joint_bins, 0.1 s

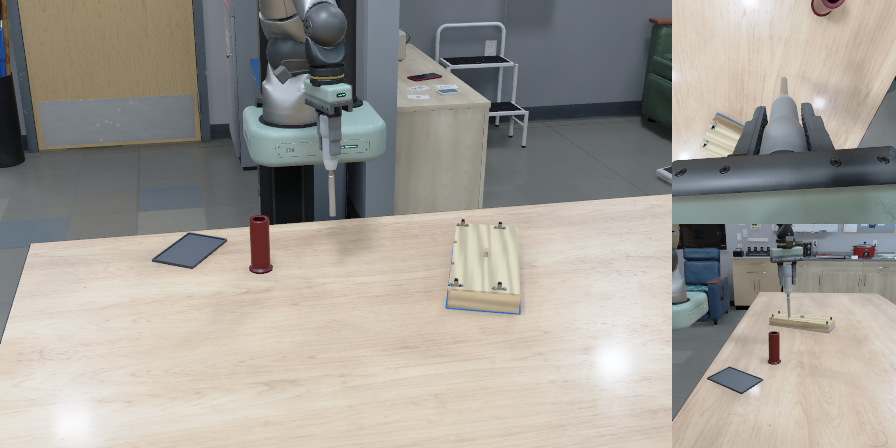R joints 35 23 43 113 -20 48 92, 504 4 264, 6 2 -100, -96 -26 -6, 35. Torso joints 555. Base. Camera 2039 -276 771, -90 17 -39, 19 98 0

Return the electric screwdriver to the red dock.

130 126 124 128 131 131 134 59 128 128 128 128
